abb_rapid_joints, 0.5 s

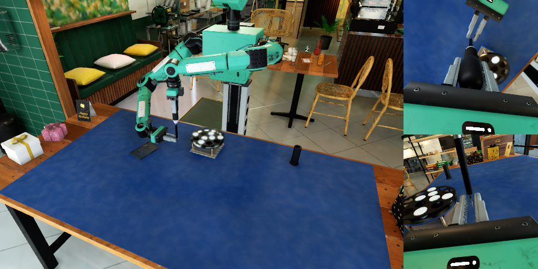R joints 41 40 -64 73 -24 61 -110, 597 -126 127, -1 100 -2, 100 1 0, 14. L joints 101 1 -102 76 -76 81 -2, 596 -112 313, 0 0 -100, -97 -26 0, 35. Torso joints 697. Base. Camera 1598 478 915, -76 -34 -55, -40 91 0
T_ROB_R: MoveAbsJ [40.9,39.9,-64.4,73.2,-23.9,61.3,-110.3], vmax, fine, tool0;
T_ROB_R: g_MoveTo 13.7;
T_ROB_L: MoveAbsJ [101.3,0.7,-101.8,75.8,-76.3,81.5,-2.2], vmax, fine, tool0;
T_ROB_L: g_MoveTo 34.6;
Set_torso [697.3];
Set_base [0.0,0.0,0.0];

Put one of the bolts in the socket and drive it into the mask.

T_ROB_L: MoveAbsJ [103.4,8.5,-102.5,90.9,-77.1,79.3,4.7], vmax, fine, tool0;
T_ROB_L: g_MoveTo 0.1;
